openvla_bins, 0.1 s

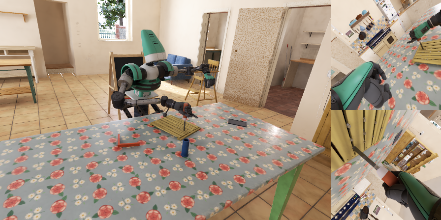R 168 37 1254, 46 43 -78, 85 3 52, 0, tips 33 78 95, 29 110 121, 5 34 71, -9 30 68, -21 28 66. L 362 -182 1588, 0 99 13, -22 -13 97, 3, tips 18 -34 107, 18 -60 108, 6 -43 74, -10 -40 66, -21 -39 59. Base. Camera 1424, 6 -92 -38

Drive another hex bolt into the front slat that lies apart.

126 130 126 133 130 124 0 128 128 128 128 128 128 128 128 128 128 128 128 128 128 128 128 128 128 128 128 128 7 128 128 128 128 128 128 128 128 128 128 128 128 128 128 128 128 128 128
